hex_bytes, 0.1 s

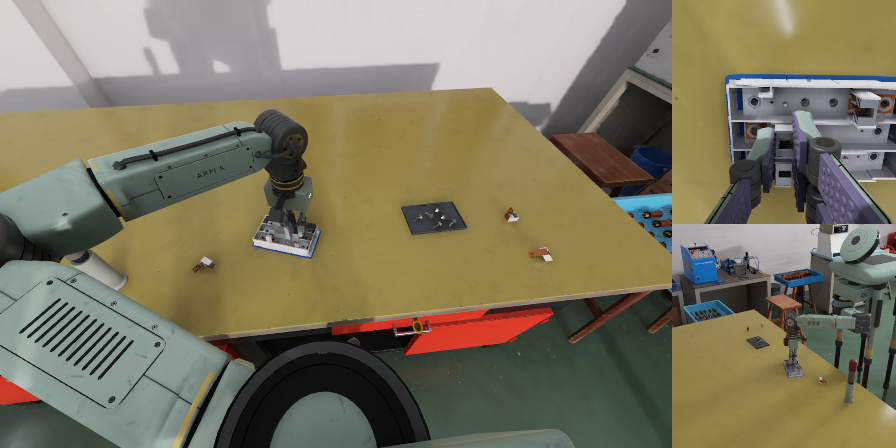R -95 492 389, -2 100 0, -97 -2 22, 11. Base. Camera 540, 0 77 63, 100 0 0

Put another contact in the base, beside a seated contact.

800800800800800800C96800800800
